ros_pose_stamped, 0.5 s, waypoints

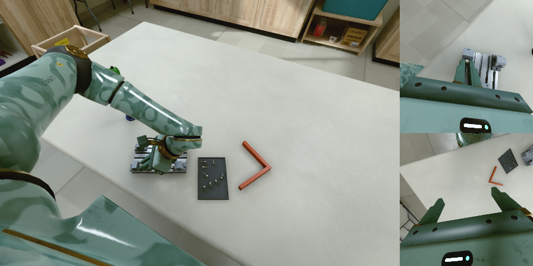R 369 -183 467, 1 0 -100, 0 100 0, 110. L 308 343 46, -35 60 -72, 87 49 -1, 8. Base. Camera 132 38 603, 53 31 -79, 50 -87 0
right_pose: {position: {x: 0.3691, y: -0.1827, z: 0.4674}, orientation: {x: -0.001, y: 1.000, z: 0.002, w: 0.004}}
right_gripper: {position: 0.1100}
left_pose: {position: {x: 0.3075, y: 0.3434, z: 0.0456}, orientation: {x: -0.468, y: -0.801, z: -0.183, w: 0.325}}
left_gripper: {position: 0.0082}
base: {forward: 0.0000, left: 0.0000, turn_left: 0.000}

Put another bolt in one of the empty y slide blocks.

right_pose: {position: {x: 0.3689, y: -0.1828, z: 0.4674}, orientation: {x: -0.001, y: 1.000, z: 0.001, w: 0.004}}
left_pose: {position: {x: 0.3071, y: 0.3439, z: 0.0423}, orientation: {x: -0.468, y: -0.801, z: -0.183, w: 0.325}}
left_gripper: {position: 0.0001}
